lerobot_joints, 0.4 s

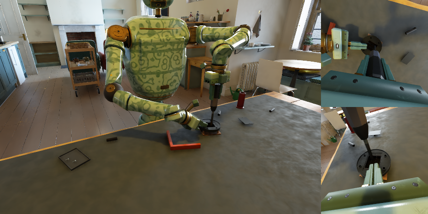R joints 48 22 -63 77 114 -51 124, 485 37 805, 3 87 -49, 100 -3 0, 2. L joints 102 26 -103 98 120 -93 98, 481 91 940, 1 -1 -100, 3 100 -1, 32. Torso joints 311. Base. Camera 1074 -507 1252, -81 42 -41, 46 89 -1
{"right_j1.pos": 47.6, "right_j2.pos": 22.1, "right_j3.pos": -63.5, "right_j4.pos": 76.9, "right_j5.pos": 114.0, "right_j6.pos": -51.5, "right_j7.pos": 123.6, "right_grip.pos": 2, "left_j1.pos": 102.0, "left_j2.pos": 25.8, "left_j3.pos": -102.6, "left_j4.pos": 98.3, "left_j5.pos": 119.7, "left_j6.pos": -93.3, "left_j7.pos": 98.2, "left_grip.pos": 29, "t1.pos": 311.1, "forward.pos": 0.0, "left.pos": 0.0, "turn_left.pos": 0.0}

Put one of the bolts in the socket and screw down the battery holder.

{"right_j1.pos": 47.6, "right_j2.pos": 21.9, "right_j3.pos": -63.9, "right_j4.pos": 76.3, "right_j5.pos": 113.5, "right_j6.pos": -51.6, "right_j7.pos": 123.8, "right_grip.pos": 6, "left_j1.pos": 102.2, "left_j2.pos": 25.1, "left_j3.pos": -102.9, "left_j4.pos": 97.8, "left_j5.pos": 120.3, "left_j6.pos": -93.9, "left_j7.pos": 98.6, "left_grip.pos": 0, "t1.pos": 310.7, "forward.pos": -0.1, "left.pos": 0.0, "turn_left.pos": 0.0}
